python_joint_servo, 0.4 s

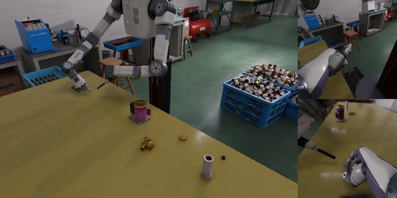R joints 33 31 -52 62 98 -73 -55, 442 -156 22, -52 16 -84, 32 95 -2, 0, tips 18 40 106, 20 53 107, 7 45 63, -10 43 56, -22 42 51. L joints 21 15 -66 89 81 -72 -46, 219 -80 59, -53 -4 -85, 23 96 -18, 0, tips 66 -95 80, 22 -48 82, 5 -46 81, -11 -41 77, -29 -45 76. Torso joints 810. Base. Camera 1018 1121 712, -58 -64 -50, -74 68 -2
right.servo_j([0.571, 0.543, -0.912, 1.078, 1.707, -1.272, -0.958])
right.gripper.move(0.000)
right.move_thumb(0.018, 0.040, 0.106)
right.move_index(0.020, 0.053, 0.107)
right.move_middle(0.007, 0.045, 0.063)
right.move_ring(-0.010, 0.043, 0.056)
right.move_little(-0.022, 0.042, 0.051)
left.servo_j([0.371, 0.266, -1.145, 1.555, 1.412, -1.255, -0.807])
left.gripper.move(0.000)
left.move_thumb(0.066, -0.095, 0.080)
left.move_index(0.022, -0.048, 0.082)
left.move_middle(0.005, -0.046, 0.081)
left.move_ring(-0.011, -0.041, 0.077)
left.move_little(-0.029, -0.045, 0.076)
torso.move(0.810)
base.move(0.000, 0.000, 0.000)

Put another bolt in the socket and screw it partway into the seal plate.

right.servo_j([0.616, 0.417, -0.932, 0.874, 1.725, -1.357, -1.050])
right.move_thumb(0.019, 0.045, 0.103)
right.move_index(0.020, 0.048, 0.105)
right.move_little(-0.022, 0.042, 0.052)
left.servo_j([0.370, 0.268, -1.145, 1.561, 1.408, -1.253, -0.805])
left.move_thumb(0.064, -0.095, 0.080)
left.move_index(0.022, -0.049, 0.079)
left.move_middle(0.005, -0.046, 0.078)
left.move_ring(-0.011, -0.041, 0.073)
left.move_little(-0.029, -0.045, 0.075)
